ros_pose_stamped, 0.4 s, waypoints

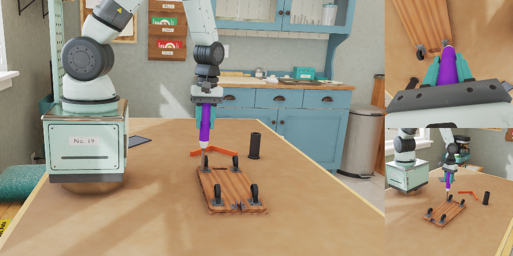R 343 30 177, -1 -2 -100, -100 3 1, 32. Camera 144 -1026 453, 14 95 -26, 99 -14 4
pose: {position: {x: 0.3431, y: 0.0296, z: 0.1775}, orientation: {x: 0.696, y: -0.718, z: 0.004, w: 0.009}}
gripper: {position: 0.0316}

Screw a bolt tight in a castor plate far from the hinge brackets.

pose: {position: {x: 0.3431, y: 0.0295, z: 0.1752}, orientation: {x: 0.695, y: -0.719, z: 0.003, w: 0.007}}
gripper: {position: 0.0004}
